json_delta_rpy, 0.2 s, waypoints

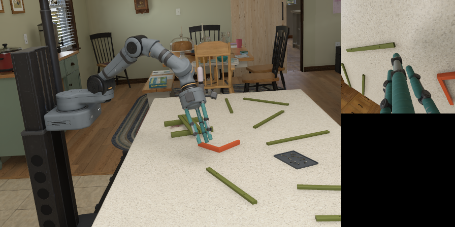R 690 -331 105, 24 -46 -85, -75 47 -46, 36. Base. Camera 720 -1813 631, -10 96 -27, 99 8 -8

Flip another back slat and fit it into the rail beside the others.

{"arm": {"position": {"x": 3.0, "y": -34.8, "z": -12.0}, "rotation": {"roll": 1.9, "pitch": -7.1, "yaw": -11.1}}}
